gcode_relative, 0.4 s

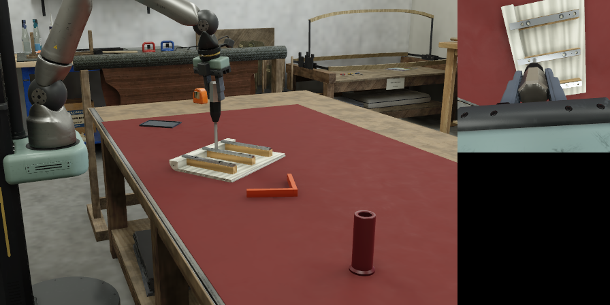R 524 -203 209, 15 8 -98, 48 -88 0, 33. Base. Camera -37 -1747 496, 35 90 -28, 93 -37 -2

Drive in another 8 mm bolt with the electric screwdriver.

G91 G1 X0.5 Y0.0 Z-2.4 A0.0 B0.0 C0.0 S0.0
